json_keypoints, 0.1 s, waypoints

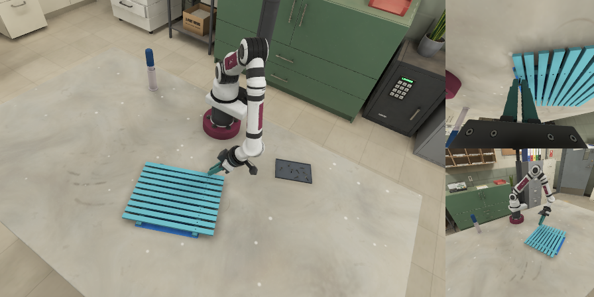R 267 126 53, 9 -52 -85, 99 17 0, 6. Camera 809 435 902, -59 -30 -75, -54 84 9
{"arm": {"points": [256.9, 189.4, 154.4, 254.6, 124.3, 52.8, 280.3, 128.7, 52.7]}}

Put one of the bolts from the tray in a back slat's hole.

{"arm": {"points": [257.5, 189.4, 153.5, 258.5, 125.0, 51.7, 278.2, 128.5, 51.7]}}
